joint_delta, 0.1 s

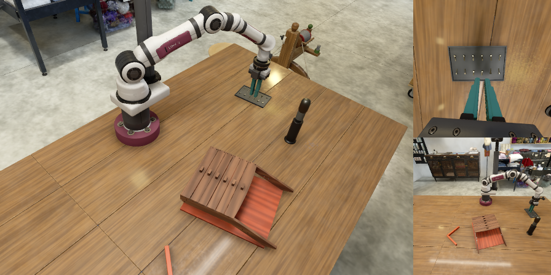R joints -67 60 61 -18 68 135, 212 487 46, 0 0 -100, 100 5 0, 11. Camera 682 -484 829, -41 56 -72, 75 65 8

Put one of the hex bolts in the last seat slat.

R499503496500501500499
